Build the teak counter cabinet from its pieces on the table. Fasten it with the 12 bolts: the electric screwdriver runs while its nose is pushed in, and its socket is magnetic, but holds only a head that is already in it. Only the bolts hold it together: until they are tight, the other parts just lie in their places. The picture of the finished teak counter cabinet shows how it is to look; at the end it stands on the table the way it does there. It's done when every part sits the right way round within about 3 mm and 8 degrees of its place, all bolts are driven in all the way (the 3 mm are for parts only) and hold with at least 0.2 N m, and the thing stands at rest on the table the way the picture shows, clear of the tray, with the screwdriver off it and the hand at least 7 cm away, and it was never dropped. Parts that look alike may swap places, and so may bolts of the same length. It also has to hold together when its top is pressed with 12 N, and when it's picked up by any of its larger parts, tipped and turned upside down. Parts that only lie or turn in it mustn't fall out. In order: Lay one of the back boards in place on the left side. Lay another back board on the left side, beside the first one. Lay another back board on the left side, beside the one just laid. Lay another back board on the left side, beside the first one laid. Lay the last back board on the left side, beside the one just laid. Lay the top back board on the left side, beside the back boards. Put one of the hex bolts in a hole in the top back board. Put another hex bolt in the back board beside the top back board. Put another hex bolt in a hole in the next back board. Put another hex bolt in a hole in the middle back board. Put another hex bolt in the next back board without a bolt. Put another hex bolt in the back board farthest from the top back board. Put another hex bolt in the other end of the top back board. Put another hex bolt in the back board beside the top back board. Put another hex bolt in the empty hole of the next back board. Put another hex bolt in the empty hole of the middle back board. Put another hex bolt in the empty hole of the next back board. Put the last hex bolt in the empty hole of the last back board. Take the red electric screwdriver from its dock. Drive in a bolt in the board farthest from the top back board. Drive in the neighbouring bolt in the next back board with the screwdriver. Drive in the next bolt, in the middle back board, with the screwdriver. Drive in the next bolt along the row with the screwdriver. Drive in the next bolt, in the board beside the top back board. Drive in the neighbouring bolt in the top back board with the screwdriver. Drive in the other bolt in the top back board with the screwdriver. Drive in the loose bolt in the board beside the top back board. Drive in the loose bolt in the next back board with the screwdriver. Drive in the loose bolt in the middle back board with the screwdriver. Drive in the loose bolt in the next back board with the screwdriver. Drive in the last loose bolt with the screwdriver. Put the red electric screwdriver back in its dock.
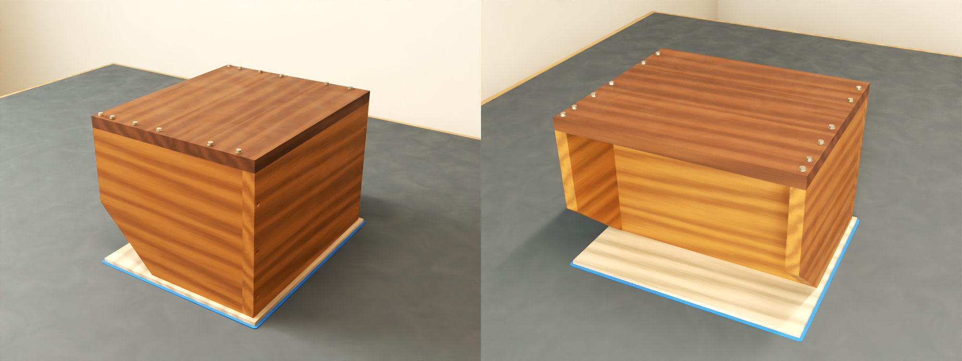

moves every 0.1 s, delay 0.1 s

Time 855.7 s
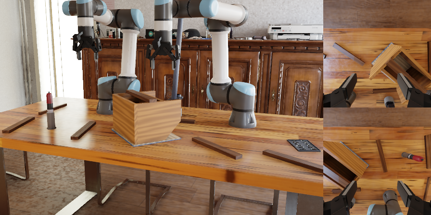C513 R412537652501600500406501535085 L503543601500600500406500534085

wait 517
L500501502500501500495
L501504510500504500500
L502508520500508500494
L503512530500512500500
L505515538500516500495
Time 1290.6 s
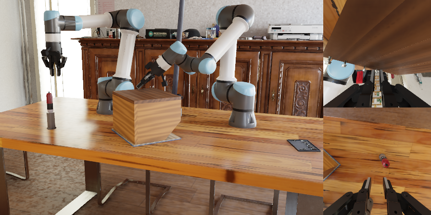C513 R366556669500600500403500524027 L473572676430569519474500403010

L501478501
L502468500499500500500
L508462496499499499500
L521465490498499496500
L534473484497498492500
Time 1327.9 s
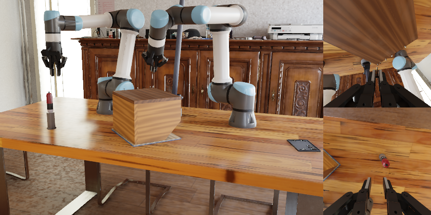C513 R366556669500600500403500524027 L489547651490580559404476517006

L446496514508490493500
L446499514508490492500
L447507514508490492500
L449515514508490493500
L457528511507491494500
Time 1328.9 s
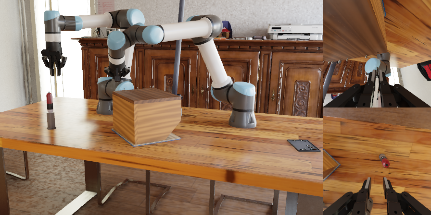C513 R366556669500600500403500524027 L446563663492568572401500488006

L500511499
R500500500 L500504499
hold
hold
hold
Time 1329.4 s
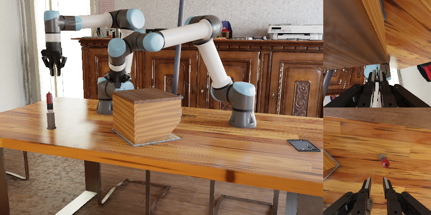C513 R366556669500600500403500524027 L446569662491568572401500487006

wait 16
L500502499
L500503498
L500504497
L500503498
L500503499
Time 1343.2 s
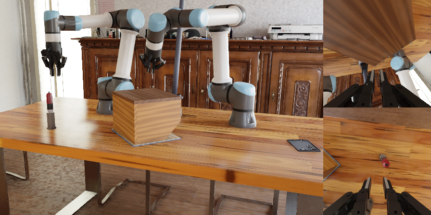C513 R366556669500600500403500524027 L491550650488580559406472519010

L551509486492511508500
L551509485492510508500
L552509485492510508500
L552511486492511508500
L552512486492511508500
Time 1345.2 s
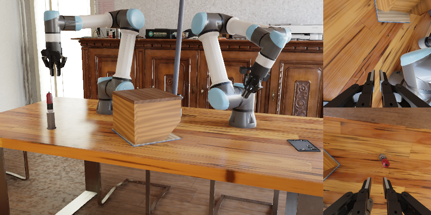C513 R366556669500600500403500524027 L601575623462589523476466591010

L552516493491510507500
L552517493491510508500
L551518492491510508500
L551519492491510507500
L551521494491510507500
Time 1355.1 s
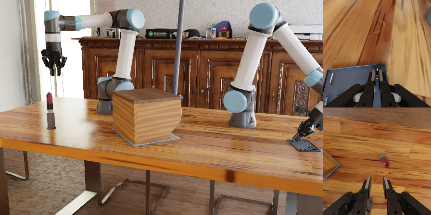C513 R366556669500600500403500524027 L657622614439579509515500599006

L495465501500500498500
L486460500500500495500
L474460499501501492500
L464463499501501490500
L457467499500501488500
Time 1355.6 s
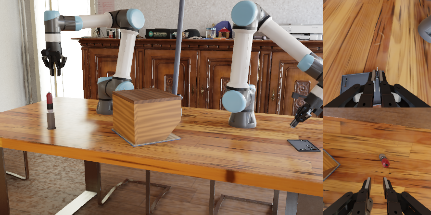C513 R366556669500600500403500524027 L651605613446583509515499599006

L453471498500501487500
L454475498500500487500
L453475499500500486500
L452475500499501486500
L452476502499501486500
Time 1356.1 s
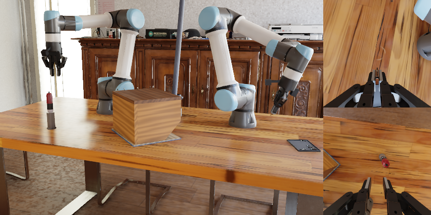C513 R366556669500600500403500524027 L627589613469594509515495599006

L452479504499501486500
L451479505499501486500
L452479505498500487500
L452479505498500487500
L451480506498501487500
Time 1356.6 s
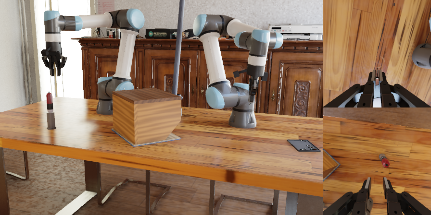C513 R366556669500600500403500524027 L600577615496600507514494599006

L451481506498501486500
L451482506498501486500
L450482505498501486500
L451482505498500486500
L450483506498500486500
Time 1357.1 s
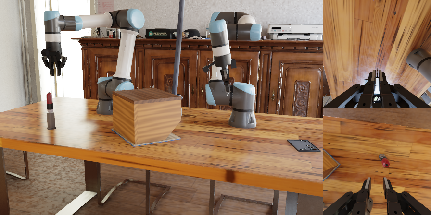C513 R366556669500600500403500524027 L571565619526597501514495599006

L449484507497501486500
L450485508497501486500
L450485509497500485500
L449487509497500485500
L448490508497500485500
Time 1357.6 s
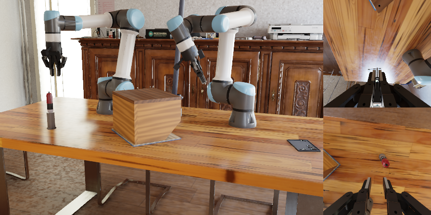C513 R366556669500600500403500524027 L546557623549587495514498599006

L451498507498500485500
L454509507498500485500
L464520506498500487500
L481529503499500492500
L493531501500499497500
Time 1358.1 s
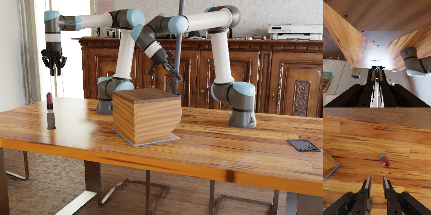C513 R366556669500600500403500524027 L521557628570571488516501599006

R500500500 L499527501
L500517500
hold
R500500500
hold
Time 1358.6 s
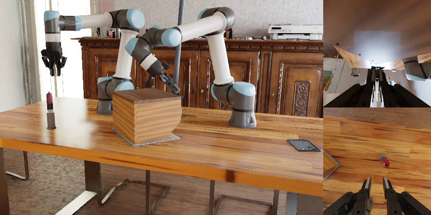C513 R366556669500600500403500524027 L519569628572569489515501599006

hold
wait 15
L500501500
L499502500
L498504501
L497504501
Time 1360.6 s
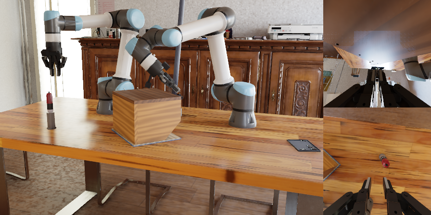C513 R366556669500600500403500524027 L519569628572569489515501599006

L498504500
L499503500
L500502501
L500501501
L500501500
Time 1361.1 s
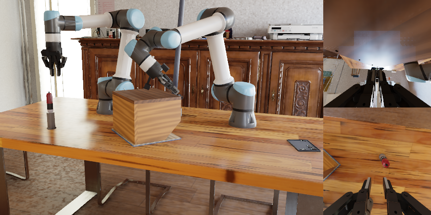C513 R366556669500600500403500524027 L518571628572569489515500599006

L500502500
L500502500
L500502500
L500502500
L500502500
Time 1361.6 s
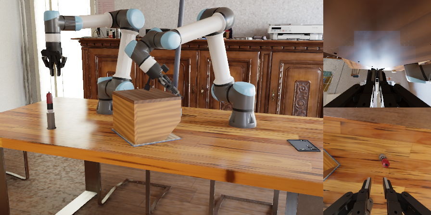C513 R366556669500600500403500524027 L518572628572569489515501599006

hold
hold
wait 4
L500500500500500500515
L500500500500500500504
hold
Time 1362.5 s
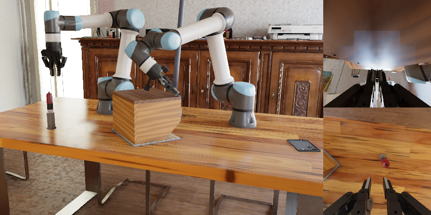C513 R366556669500600500403500524027 L518572628571569489515501599007

hold
hold
hold
hold
hold
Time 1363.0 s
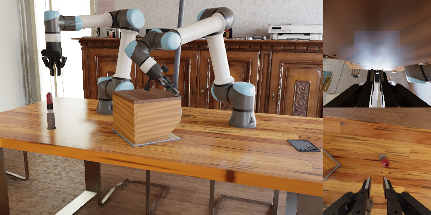C513 R366556669500600500403500524027 L518573628572569489515501599010

hold
hold
hold
hold
hold
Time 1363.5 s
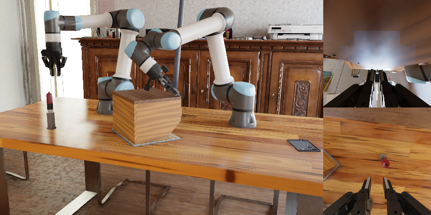C513 R366556669500600500403500524027 L518573628572569489515501599010

hold
hold
hold
hold
hold
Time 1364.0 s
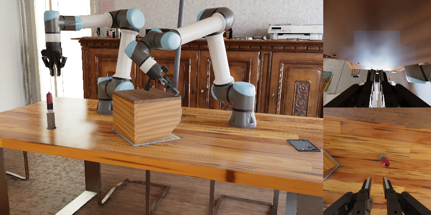C513 R366556669500600500403500524027 L518573628572569489515501599010

hold
hold
hold
hold
hold
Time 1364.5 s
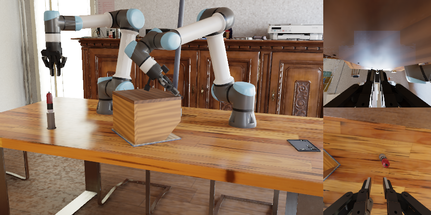C513 R366556669500600500403500524027 L518573628572569489515501599010

hold
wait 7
L500494500
L500485500
L502474500
L505467499500500501500
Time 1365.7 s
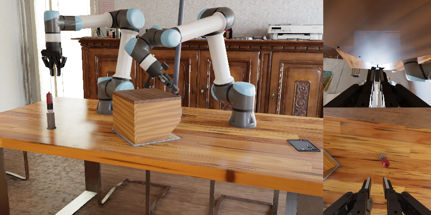C513 R366556669500600500403500524027 L518568628571569489515501599010

L516467495501499505500
L530475490501498509500
L541486485501497512500
L547497484501497514500
L548504484502497515500
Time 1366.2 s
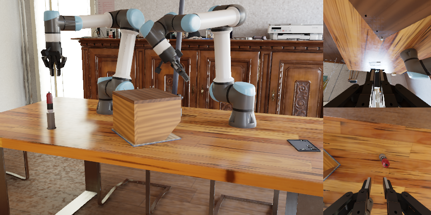C513 R366556669500600500403500524027 L533555623561579492511501599010

L548508483501497515500
L547511483501497515500
L548513483500497515500
L547513483500497514500
L547513484500497514500
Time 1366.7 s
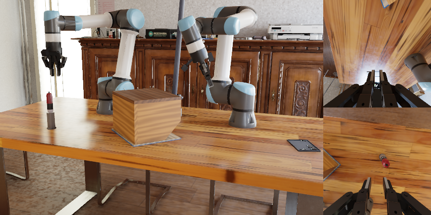C513 R366556669500600500403500524027 L559561614537593498505500600010

L546514484500498514500
L546516484499498514500
L546517484499497514500
L548517483499497514500
L549517483499497513500
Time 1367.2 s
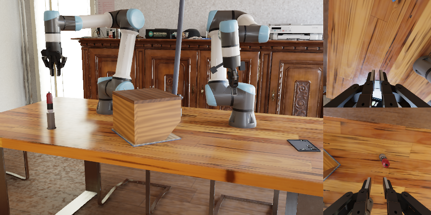C513 R366556669500600500403500524027 L584569605510599500499500600010

L548517485499497513500
L547518487499497513500
L547518487499497513500
L546519488499497513500
L547519488499497514500
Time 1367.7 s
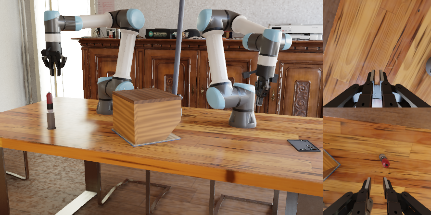C513 R366556669500600500403500524027 L610579597485599499494500600010

L546519489499497513500
L547519489498497513500
L546520489498497513500
L544521490498497513500
L543525490498497513500
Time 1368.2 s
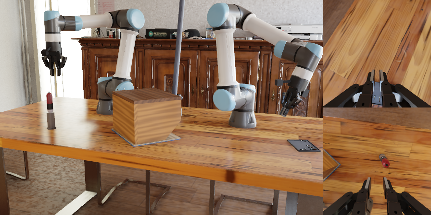C513 R366556669500600500403500524027 L635589591460591495488500599010

L541527490498497513500
L537532491499497512500
L532537493499498510500
L522538495499499507500
L511537497499499503500
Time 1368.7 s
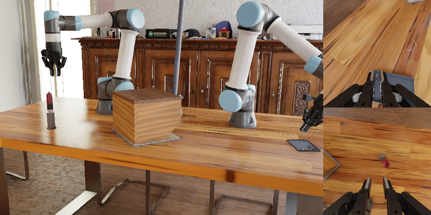C513 R366556669500600500403500524027 L656609586439579491484499599010

L504531499
L502524501
L501514501
hold
hold
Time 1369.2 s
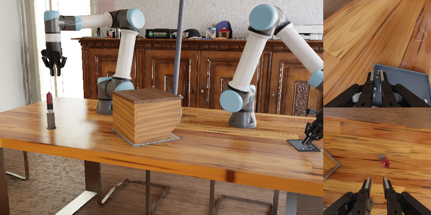C513 R366556669500600500403500524027 L657620586439579490484500599010

hold
L499500500500500500500
hold
L500500500
hold
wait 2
